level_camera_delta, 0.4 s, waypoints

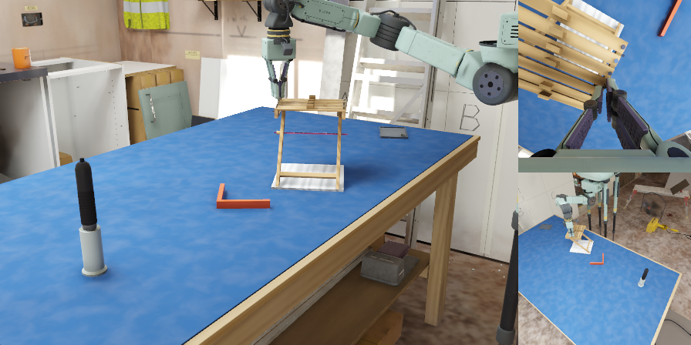R 51 292 1593, -1 100 1, -96 0 -28, 5. Base. Camera 529, 0 32 95, 100 1 0

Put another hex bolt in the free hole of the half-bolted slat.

R500505500500500500495 B500500500
